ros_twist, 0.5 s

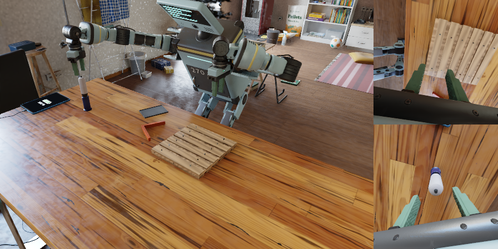R 627 -489 243, 0 -1 -100, -88 -47 0, 66. L 432 279 267, -1 -1 -100, 100 -4 -1, 41. Base. Camera 1458 871 818, -68 -51 -53, -60 80 1

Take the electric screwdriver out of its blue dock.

right_twist: {linear: {x: 0.000, y: 0.000, z: -0.134}, angular: {x: 0.00, y: 0.00, z: 0.00}}
right_gripper: {position: 0.066}
left_twist: {linear: {x: 0.000, y: 0.000, z: 0.000}, angular: {x: 0.00, y: 0.00, z: 0.00}}
left_gripper: {position: 0.041}
cmd_vel: {linear: {x: 0.000, y: 0.000}, angular: {z: 0.000}}
